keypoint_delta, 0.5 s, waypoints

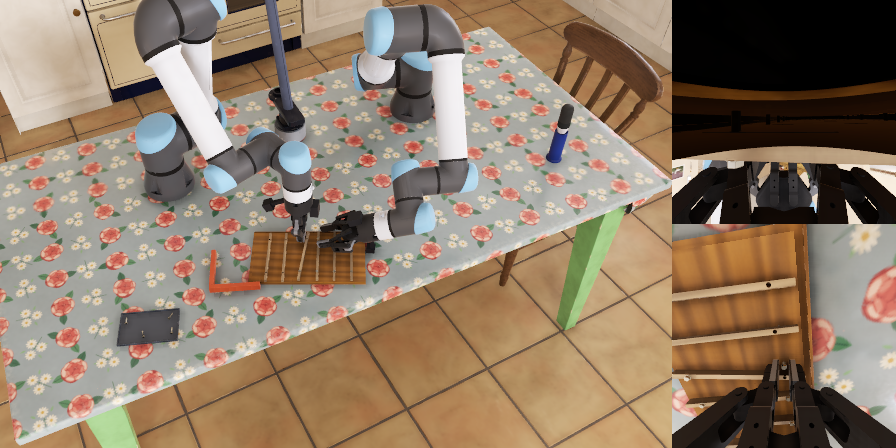R -114 1348 1218, 0 100 0, 13 0 99, 11. L -44 1349 1207, -92 37 13, -14 -1 -99, 51. Camera 2151, -1 73 68, 100 1 0

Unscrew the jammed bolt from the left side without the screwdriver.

R500500500501500511499500489 L500500500
